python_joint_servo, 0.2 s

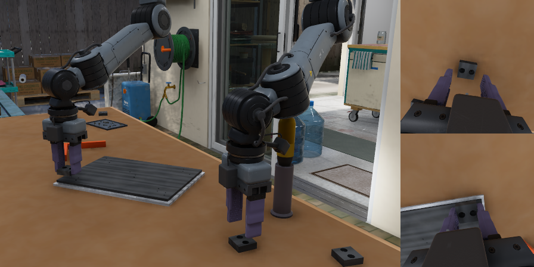R joints 6 -7 -5 65 19 -71 -29, 435 -177 49, 0 1 -100, 30 -96 -1, 38. L joints 3 12 2 68 -34 -68 3, 406 320 48, 0 0 -100, -45 -89 0, 56. Torso joints 648. Base. Camera 1005 689 400, -76 -60 -26, -62 78 1
right.servo_j([0.103, -0.123, -0.088, 1.143, 0.333, -1.237, -0.514])
right.gripper.move(0.038)
left.servo_j([0.045, 0.211, 0.038, 1.195, -0.596, -1.192, 0.045])
left.gripper.move(0.056)
torso.move(0.648)
base.move(0.000, 0.000, 0.000)

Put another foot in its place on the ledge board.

right.servo_j([0.067, -0.120, -0.079, 1.163, 0.328, -1.217, -0.516])
right.gripper.move(0.000)
left.servo_j([0.070, 0.223, -0.003, 1.118, -0.551, -1.134, 0.028])
